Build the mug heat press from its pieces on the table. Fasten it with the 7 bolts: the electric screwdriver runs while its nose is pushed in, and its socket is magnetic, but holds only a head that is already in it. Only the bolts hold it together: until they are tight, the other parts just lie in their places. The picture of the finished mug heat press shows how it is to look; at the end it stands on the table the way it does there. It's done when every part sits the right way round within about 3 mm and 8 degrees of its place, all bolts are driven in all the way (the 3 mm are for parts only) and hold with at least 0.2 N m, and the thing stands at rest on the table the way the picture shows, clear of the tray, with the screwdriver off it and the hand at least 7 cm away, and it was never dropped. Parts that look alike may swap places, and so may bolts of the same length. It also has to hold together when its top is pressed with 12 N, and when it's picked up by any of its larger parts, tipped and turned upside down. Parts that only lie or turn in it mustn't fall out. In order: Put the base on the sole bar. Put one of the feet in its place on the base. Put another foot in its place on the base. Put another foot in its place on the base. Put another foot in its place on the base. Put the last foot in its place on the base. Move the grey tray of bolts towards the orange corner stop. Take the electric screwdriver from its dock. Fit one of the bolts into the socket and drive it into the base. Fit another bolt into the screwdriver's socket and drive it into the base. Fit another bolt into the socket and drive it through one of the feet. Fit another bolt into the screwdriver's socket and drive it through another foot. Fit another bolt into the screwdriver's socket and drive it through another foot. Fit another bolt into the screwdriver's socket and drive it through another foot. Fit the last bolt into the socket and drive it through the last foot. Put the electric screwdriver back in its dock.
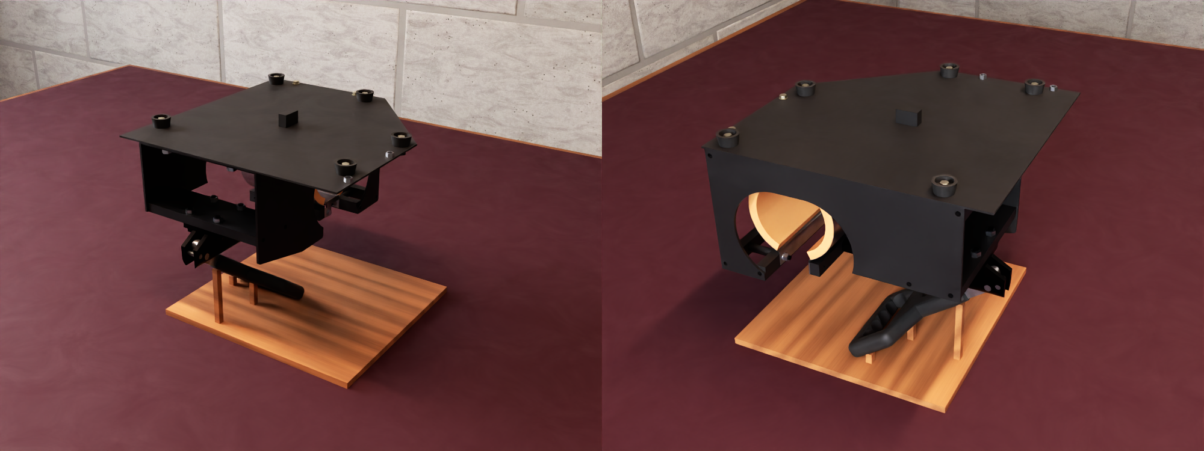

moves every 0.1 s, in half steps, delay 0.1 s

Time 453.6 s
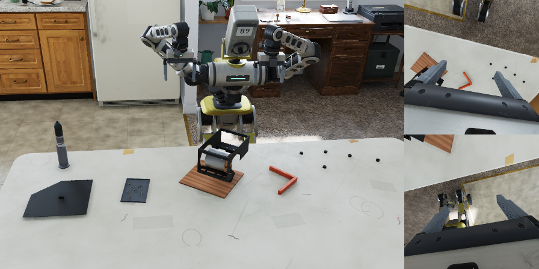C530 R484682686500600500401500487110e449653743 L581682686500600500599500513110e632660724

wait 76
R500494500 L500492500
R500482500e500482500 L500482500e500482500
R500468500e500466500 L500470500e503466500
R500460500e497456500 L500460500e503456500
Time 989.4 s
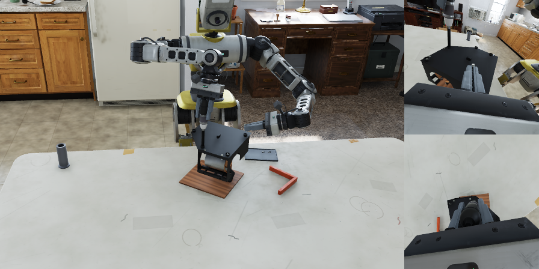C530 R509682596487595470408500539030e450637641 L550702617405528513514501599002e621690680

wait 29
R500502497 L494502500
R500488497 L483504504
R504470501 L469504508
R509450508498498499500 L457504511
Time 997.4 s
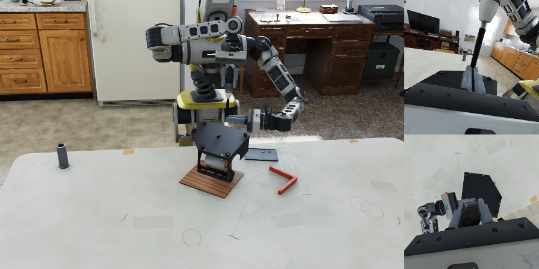C530 R532659616496594467401500513030e465624644 L532694619401501514514500599003e612699679

L500506500500500503500
L500508500
hold
hold
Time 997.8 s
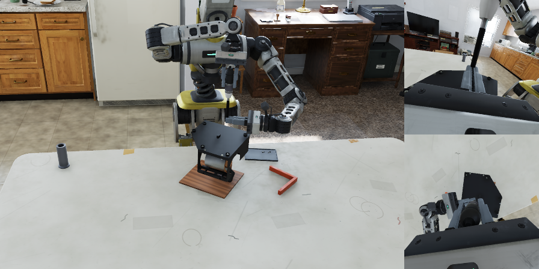C530 R532660616496594467401500513030e465624644 L532695619401500514514500599003e611700679

hold
hold
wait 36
L500498500500500500515
hold
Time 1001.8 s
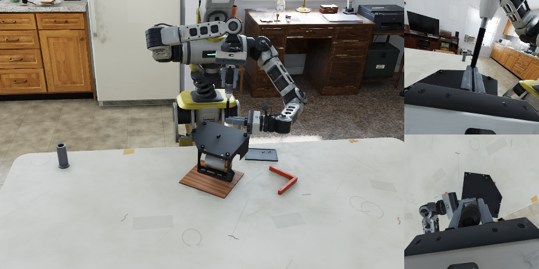C530 R532660616496594467401500514030e465624644 L532695619401500514514500599002e611700679

hold
hold
hold
hold
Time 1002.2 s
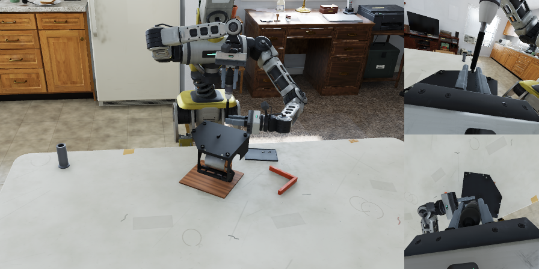C530 R532661616496595468401500513030e465625644 L532695619401500514514500599017e611700679

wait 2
L503500500
L508500499
R497500500 L521500500
R493502502 L540500499501500498500
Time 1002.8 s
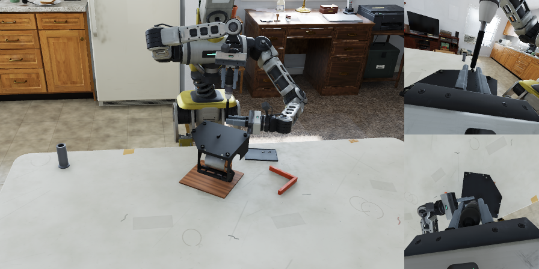C530 R532661616496595468401500513030e465625644 L533695619401500514514500599017e612700679

R485506506 L553504511502500488500
R470510511 L560508535506500471500
R449516517 L561512562512500452500
R429524522 L566516580515498439500
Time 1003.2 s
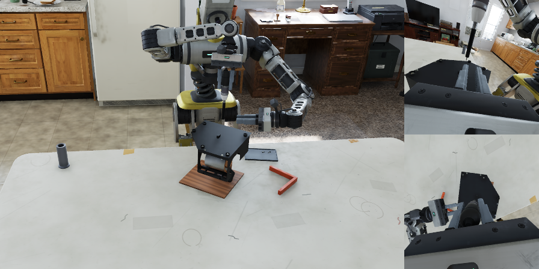C530 R528663618496594467401500513030e461626644 L544696624402514514513494599017e620697683

R417530524 L570530585516496432500
R414530527 L567554582515494426500
R423528526e421516520 L563574577515490424500e548440543
R438524521 L560588572513488425500
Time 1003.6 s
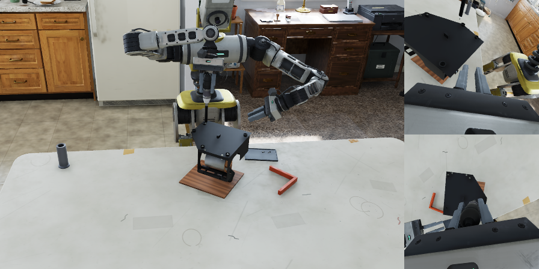C530 R510669623496594467401501513030e444630645 L558705641421559514502479598017e636683695

R453520515 L557596566511486428495
R470520511 L553604561508484428500
R482518506 L550604555506484431500
L550598550503484432500
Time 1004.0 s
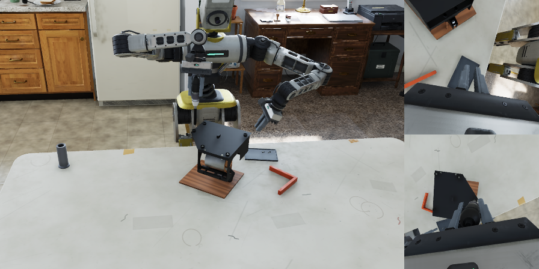C530 R501674626496594467401500513030e433633648 L570726655460591513478477595012e641677701

L548590543502484436500
R500498500 L542578538498484443500
L533568533495486454500
L528560526495490462500
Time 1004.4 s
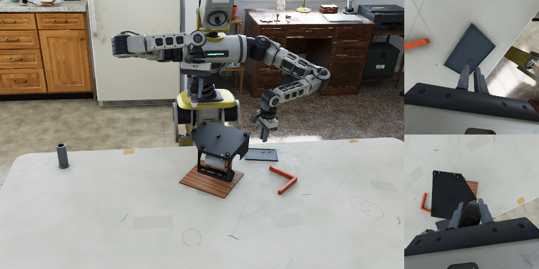C530 R501675626496595468401500513030e432634648 L580745665502599511459491591012e639681698

L521552518496494473500
L512544510499496486500
L503532505500498494500
L500516503
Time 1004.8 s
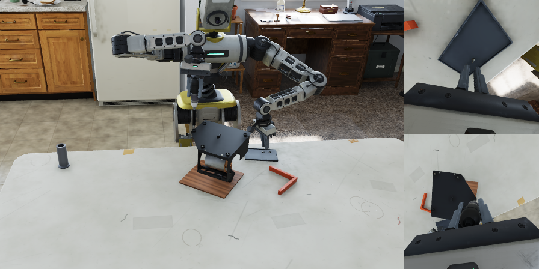C530 R501675626496595468401500513030e432634648 L583755668518598510454499589012e636686697

hold
L500500500500500500500
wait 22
R502500501 L500502500
R502508501 L501510498500504500500
R502516501 L503520500500508500500
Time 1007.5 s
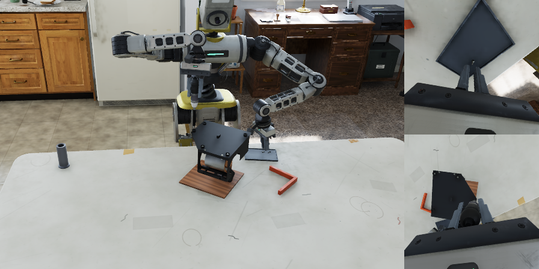C530 R501675626496595468401500514030e432634648 L583757668518598510455500589012e635687697

R500516500 L504522501
R500510500 L502516501500504500500
R500508503 L500508500
R500508503 L500504500
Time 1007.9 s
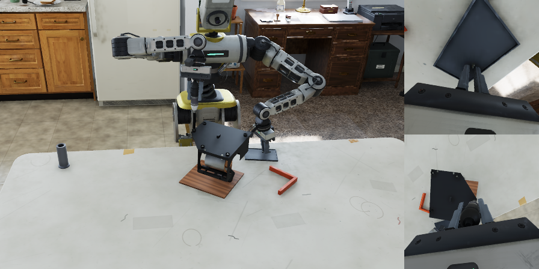C530 R501679626496594468401500514030e432635648 L584761668519598509458500591012e635689697

R499504502 L500502500
hold
hold
L500502500500500500488
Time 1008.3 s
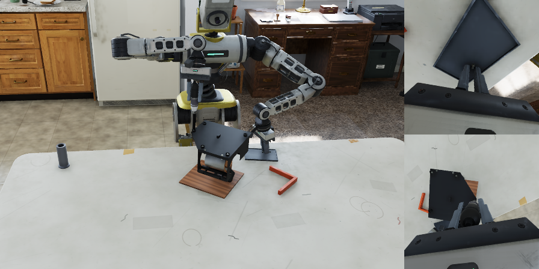C530 R501680626496595468401500513030e431636648 L584761668519598509458500591012e635689697

hold
hold
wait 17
R501500498
R503500497
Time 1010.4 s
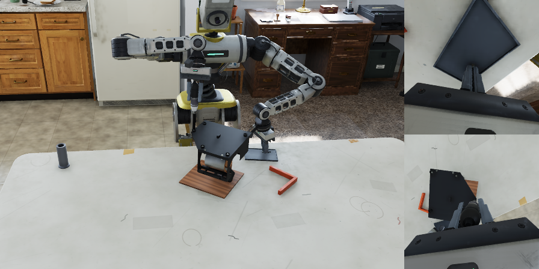C530 R501679626496595468401500513030e431636648 L584761668519598509459500591002e635689697

R503502497
R503504497
R501504498
hold
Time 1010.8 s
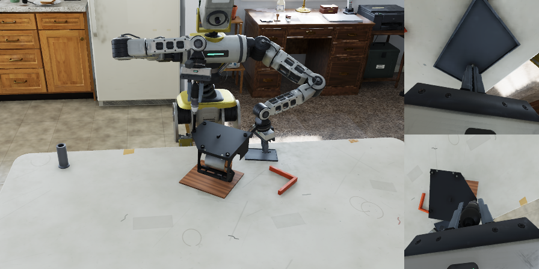C530 R501680626496595468401500514030e432636648 L584761668519598509458500591002e635689697

R502504501
R500504503
R502504504
R500504506
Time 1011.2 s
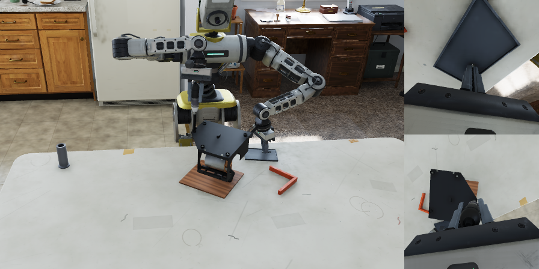C530 R501680626495594467401500513030e432636647 L584761668519598509458500591002e635689697

hold
R500504503
hold
hold
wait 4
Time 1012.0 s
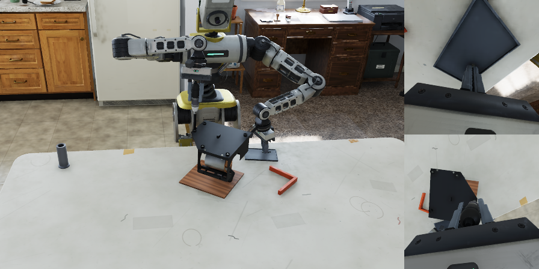C530 R501680627496594467401500514030e432636647 L584761668519598509458500591002e635689697

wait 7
R499502502
R497502500
hold
R496500499
R497500497
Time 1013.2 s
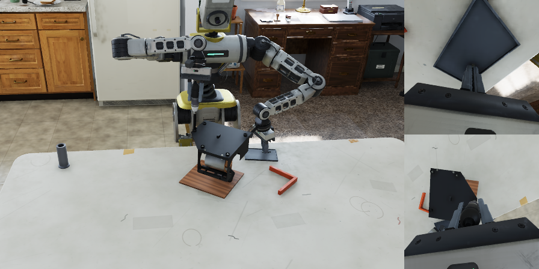C530 R501680627496594467401501513030e432636648 L584761668519598509458500591002e635689697

R498500496
hold
R501500496
hold
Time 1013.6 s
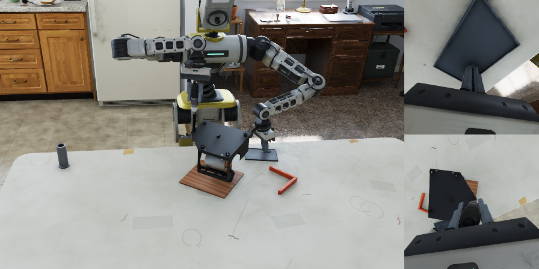C530 R501680626496595468401500514030e432636648 L584761668519598509458500591002e635689697

R503502497
hold
R503502500
R503502503
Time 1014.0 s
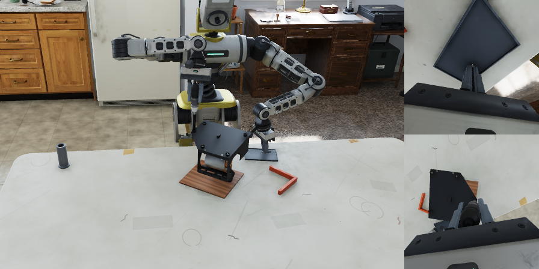C530 R501680626495595468401500514030e432636647 L584761668519598509458500591002e635689697

R502502504
R500502506
R499502504
R499502502
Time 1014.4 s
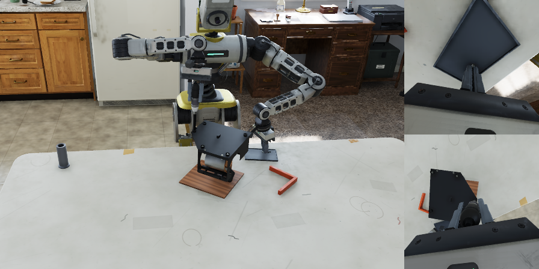C530 R501680626495594467401500513030e432636647 L584761668519598509458500591002e635689697

R498502499
R498502496
hold
R500502494
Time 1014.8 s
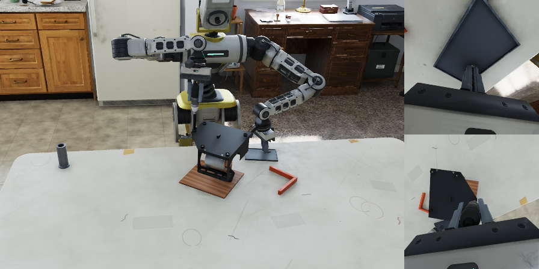C530 R501680626496595468401500513030e432636648 L584761668519598509458500591002e635689697

hold
R501502496
hold
hold
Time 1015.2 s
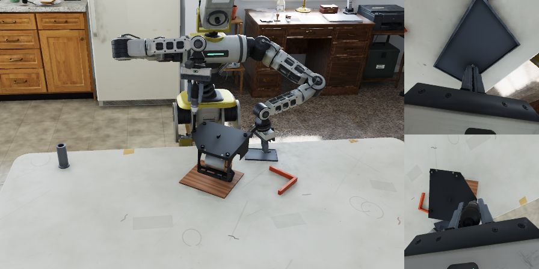C530 R501680626496595468401500513030e432636647 L584761668519598509458500591002e635689697

hold
hold
hold
hold
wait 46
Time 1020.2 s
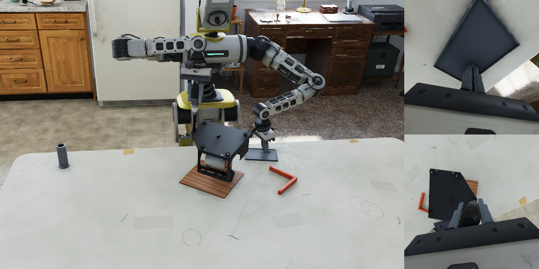C530 R501680626495595469401500513030e432636647 L584761668519598509458500591002e635689697

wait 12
L500494500
R500504500 L500480500
R500506500 L497464495500500506500
R498510499 L489454485502504513500
R498512499 L479442472502508523500
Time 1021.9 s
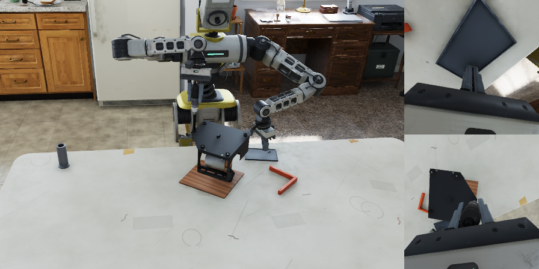C530 R501680626495595468401500513030e432636647 L583757668517598509458499591002e636687697

L470430459503512534500
R498510499 L462420452502516544500
R501510498 L460414448501516548500e511464499
L460410445500516550500
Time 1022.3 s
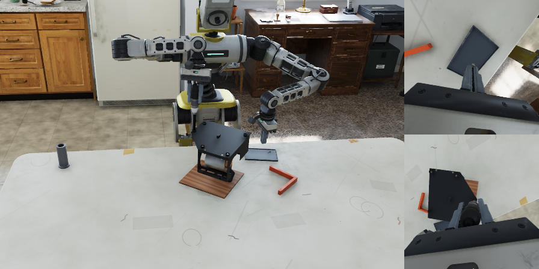C530 R501681626496595468401500513030e432637647 L577742660495599510468489594002e638681697

R498508499 L462410442499516551500
L465412442497516553500
R498510499 L465410439495518553500
R498510499 L459410434492516556500
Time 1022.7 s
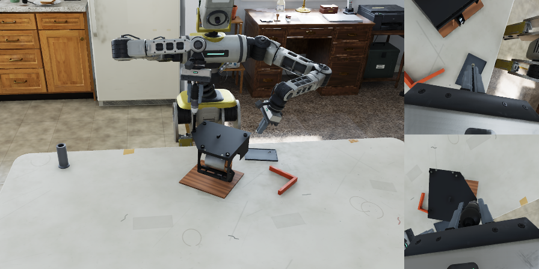C530 R501681626496595468401500513030e432637647 L570723648460591511485481597002e639676696

L456414429491516558500
L452428423489514559500
R498510499 L451448419487512559500
L454472422487510552500
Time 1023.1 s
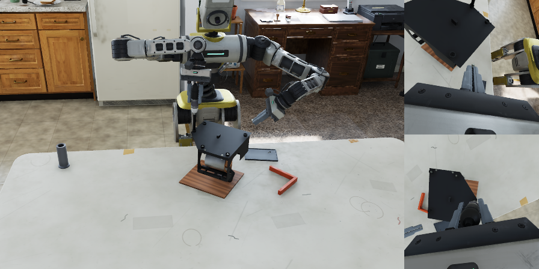C530 R501681626496595468401500513030e431637647 L560704633427568513505486599002e634679689

L462494434490508543500
L470506451491504532500
L479512466493502520500
L488510480495500512500
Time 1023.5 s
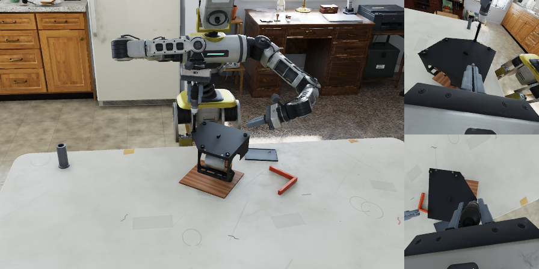C530 R501681626496595468401500513030e431637647 L552701619410541513513497599002e623687680

L495506490
hold
hold
hold
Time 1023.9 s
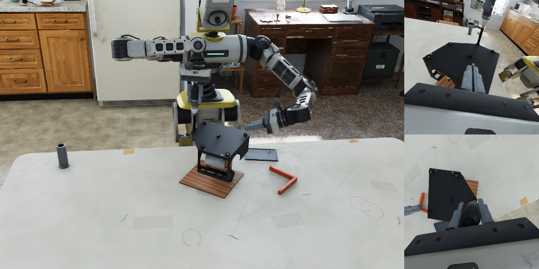C530 R501681626496595468401500513030e431637647 L551702616408537512513500599002e621688679

hold
hold
hold
hold
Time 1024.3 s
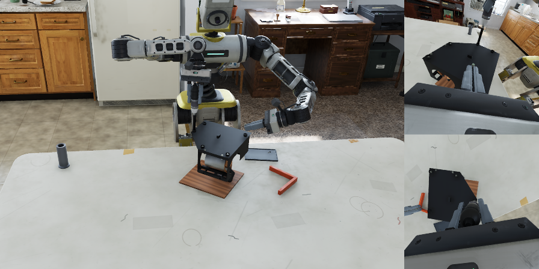C530 R501682626496595468401500513030e431637647 L551702616408537512513500599002e621688679

R498508499
hold
hold
R498508499
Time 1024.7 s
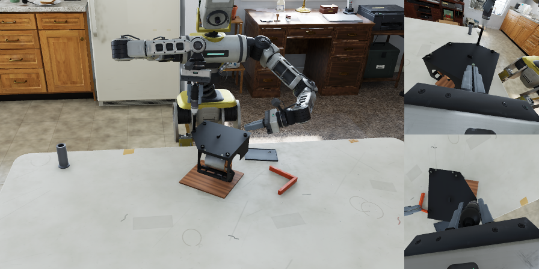C530 R501682626496595468401500513030e431637647 L551702616408537512513500599002e621688679

hold
R498508499
hold
hold
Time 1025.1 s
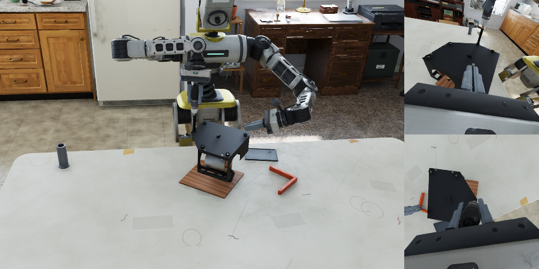C530 R501682626496595468401500513030e431637647 L551702616408537512513500599002e621688679

hold
R498508499
hold
hold
R498510499
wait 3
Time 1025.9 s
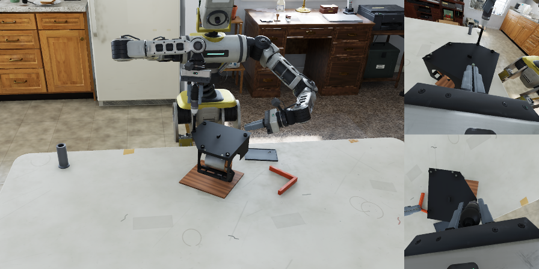C530 R501682626496595468401500513030e431637647 L551702616408537512513500599002e621688679

hold
hold
R500508497
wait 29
R498508499
hold
hold
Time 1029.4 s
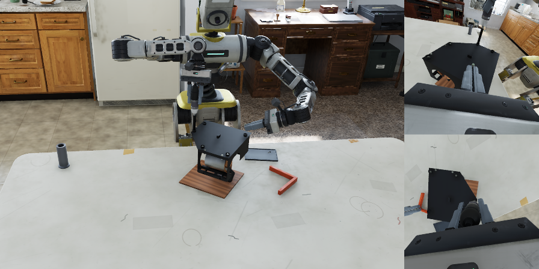C530 R501682626496595468401500513030e432637647 L551702616408537512513500599002e621688679

hold
hold
hold
hold
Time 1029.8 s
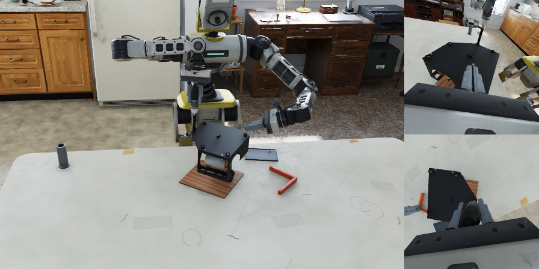C530 R501682626496595468401500513030e431637647 L551702616408537512513500599002e621688679

R498502499 L493502502
R498490499 L483502504
R500476497 L469504508
R505460497 L455504509
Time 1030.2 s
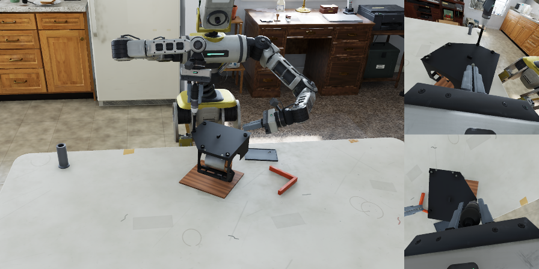C530 R501681626496595468401500513030e431637647 L549702617408537512513500599002e621689679

R517452496 L444502510
R531458492e532470496 L443502509
R550464484 L451502508
R569466480 L465500507502500501500
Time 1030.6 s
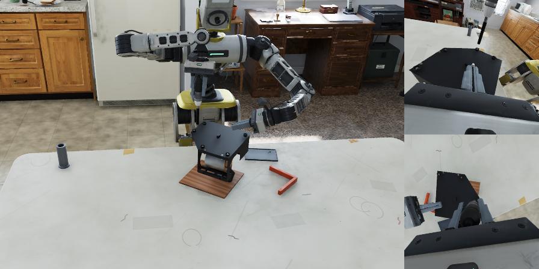C530 R505672624495595468401500514030e436632647 L537703619408537513514500599002e618691677

R582464477 L481500504
R586462473 L493500502
R579466475
R566474480
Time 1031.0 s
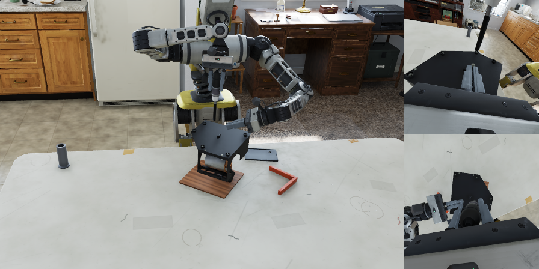C530 R523664619495595468401500514030e453627644 L533703620408536513514500599002e616691677

R548480486
R533484491
R519490496
hold
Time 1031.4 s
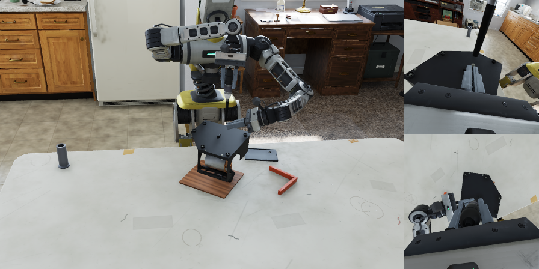C530 R532661616495595468401500514030e465625644 L533703620408536513514500599002e616691677

hold
R500498500
hold
hold
hold
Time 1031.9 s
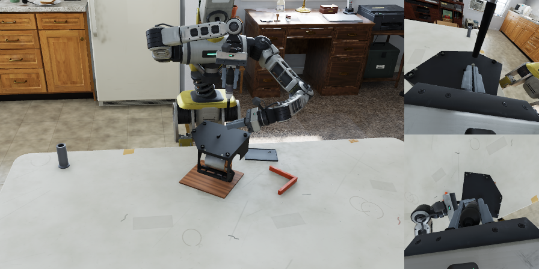C530 R533660616496595468401500513030e466625644 L533703620408536513513500599002e616691677

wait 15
L500498500500500500508
L500490497
L500478497
L500474497
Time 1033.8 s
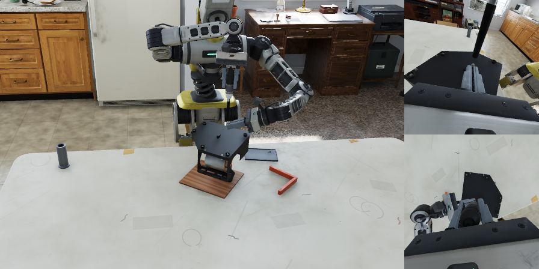C530 R533660616496595468401500514030e466625644 L533702619408536513513500599002e616691676

L500476497
L501480498
L500482500
L499484502
